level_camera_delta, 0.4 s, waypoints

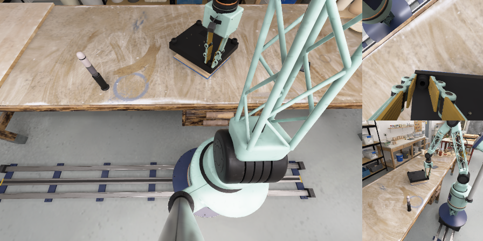R 154 523 583, 0 100 0, -71 0 70, 33. Base. Head -26 65. Camera 653, 0 91 42, 100 0 0

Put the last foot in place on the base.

R500501500500500500512
